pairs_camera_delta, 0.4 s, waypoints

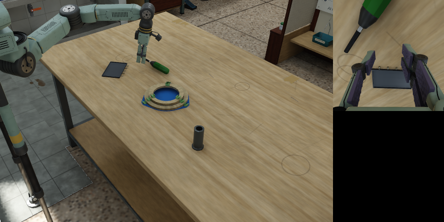R -127 -280 1717, -15 77 62, -12 61 -78, 49. Base. Camera 927, 0 -78 -62

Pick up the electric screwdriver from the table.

position x=+67 y=-4 z=-1 rotation rx=+1.2 ry=+22.5 rz=+20.6 grip=+5 | base forward=+0 left=+0 turn_left=+0.0
